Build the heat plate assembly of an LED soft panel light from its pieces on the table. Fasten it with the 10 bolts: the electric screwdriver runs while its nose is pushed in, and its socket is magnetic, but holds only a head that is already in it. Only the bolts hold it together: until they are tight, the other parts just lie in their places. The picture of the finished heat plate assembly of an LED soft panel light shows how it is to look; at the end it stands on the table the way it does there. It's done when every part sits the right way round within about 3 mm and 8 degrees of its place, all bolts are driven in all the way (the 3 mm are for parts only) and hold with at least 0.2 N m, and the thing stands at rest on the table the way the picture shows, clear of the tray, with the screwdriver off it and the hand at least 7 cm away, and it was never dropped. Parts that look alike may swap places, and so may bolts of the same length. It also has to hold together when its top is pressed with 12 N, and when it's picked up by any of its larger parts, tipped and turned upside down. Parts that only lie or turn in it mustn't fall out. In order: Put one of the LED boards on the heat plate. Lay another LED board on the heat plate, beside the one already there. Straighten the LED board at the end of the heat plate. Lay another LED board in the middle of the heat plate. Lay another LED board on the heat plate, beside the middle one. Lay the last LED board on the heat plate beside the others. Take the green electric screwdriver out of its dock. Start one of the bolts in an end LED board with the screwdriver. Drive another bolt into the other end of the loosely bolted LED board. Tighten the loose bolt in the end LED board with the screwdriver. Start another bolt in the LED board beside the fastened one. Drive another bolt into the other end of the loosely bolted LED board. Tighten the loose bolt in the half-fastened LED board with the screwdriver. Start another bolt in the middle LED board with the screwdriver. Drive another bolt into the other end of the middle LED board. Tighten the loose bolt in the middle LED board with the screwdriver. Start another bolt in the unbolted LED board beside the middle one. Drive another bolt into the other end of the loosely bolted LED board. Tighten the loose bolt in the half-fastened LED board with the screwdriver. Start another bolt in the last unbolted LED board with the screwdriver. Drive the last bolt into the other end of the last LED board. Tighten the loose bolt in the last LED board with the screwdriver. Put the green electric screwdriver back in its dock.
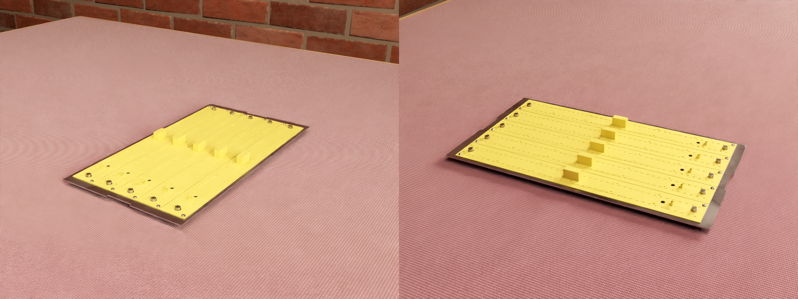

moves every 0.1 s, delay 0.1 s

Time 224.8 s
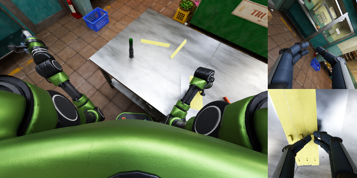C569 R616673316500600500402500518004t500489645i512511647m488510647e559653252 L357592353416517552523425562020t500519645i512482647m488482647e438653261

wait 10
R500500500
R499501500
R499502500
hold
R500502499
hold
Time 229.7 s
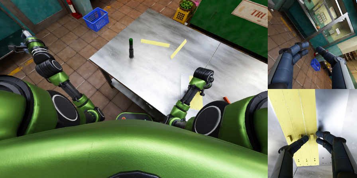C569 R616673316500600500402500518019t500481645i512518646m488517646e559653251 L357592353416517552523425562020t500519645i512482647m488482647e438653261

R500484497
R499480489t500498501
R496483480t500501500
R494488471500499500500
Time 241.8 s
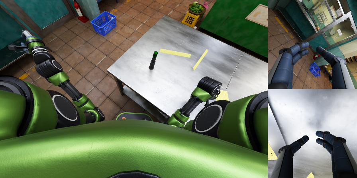C569 R606663297500600500402500519019t500482645i512518646m488517646e544651241 L351590359417517553524425562020t500519645i512482647m488482647e431651266

B534556500
B532552501
B529547501
B526541500
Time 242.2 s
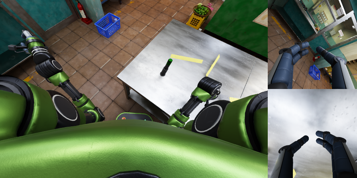C569 R607663296500600500402500518019t500482645i512518646m488517646e546651240 L352590356417518552523425562020t500519645i512482647m488482647e433651264

B521534500
B517527500
B512520500
B507512500
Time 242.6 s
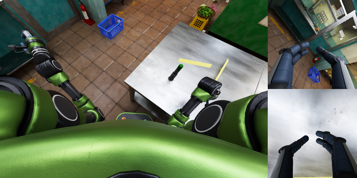C569 R613668292500600500402500519019t500482645i512518646m488517646e551656236 L358595353417518553524425562020t500519645i512482647m488482647e439656261

hold
hold
hold
hold
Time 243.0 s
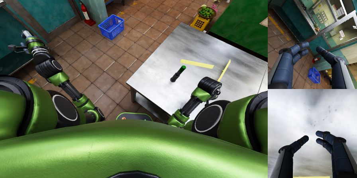C569 R609664292500600500401500517019t500482645i512518646m488517646e547652235 L353591348416517551523425563020t500519645i512482647m488482647e435652257

hold
hold
hold
hold
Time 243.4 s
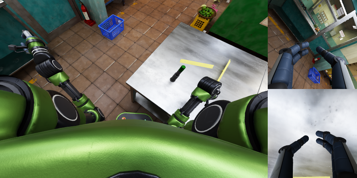C569 R608664293500600500401500517019t500482645i512518646m488517646e547652236 L352592349416517551522425563020t500519645i512482647m488482647e434652258

hold
hold
hold
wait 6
R502500502503502500500t500491500i500509500m500509500
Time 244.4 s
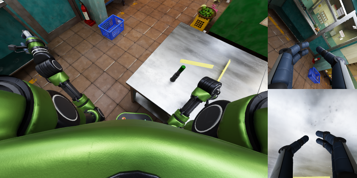C569 R608664293500600500401500517019t500482645i512518646m488517646e547652236 L352591349416517551523425563020t500519645i512482647m488482647e434652258

R504501508507506500500t500489500i500510500m500511500
R508501517513511500500
R511499525518516500500t500496500
R515497530522519500500
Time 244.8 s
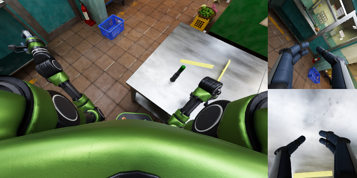C569 R609664297500600509403498525038t500471645i512527646m488527646e547652237 L352591349416517551523425563020t500519645i512482647m488482647e434652258

R517496532524522500500
R519495533525523501500
R519495533526524501500
R520495534526524502500
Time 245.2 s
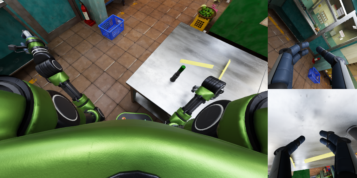C569 R615663309505593536412487546040t500471645i512528646m488528646e549653239 L352591349416517551523425563020t500519645i512482647m488482647e434652258

R519495534526525503500
R519494533525525504500
R518493530525525504500
R518491528524525505500
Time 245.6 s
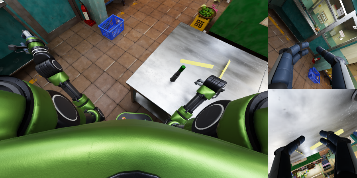C569 R622661321516579559430467563040t500471645i512528646m488528646e551653242 L352591349416517551523425563020t500519645i512482647m488482647e434652258

R519490527524525506500
R520491526524525506500
R521493525524525507500
R521494524523525507500
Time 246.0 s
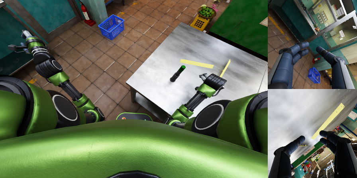C569 R628658331530562572453444568040t500471645i512528646m488528646e553653244 L352591349416517551523425563020t500519645i512482647m488482647e434652258

R521493523523526508500
R520493522522526509500
R520493521522526509500
R520494520522526510500
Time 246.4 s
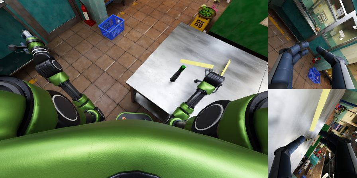C569 R636655340548546575479423561040t500471645i512528646m488528646e556653248 L352591349416517551523425563020t500519645i512482647m488482647e434652258

R520494518522526511500
R520494517521526511500
R520495515520526511500
R519496514520526512500
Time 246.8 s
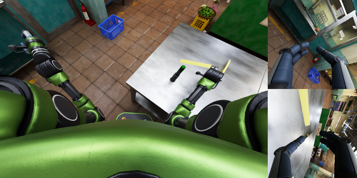C569 R643653346565536567506409542040t500471645i512528646m488528646e559652253 L352591349416517551523425563020t500519645i512482647m488482647e434652258

R517498512520527513500
R515499512519527514500
R515501511519526514500
R515502511518526514500
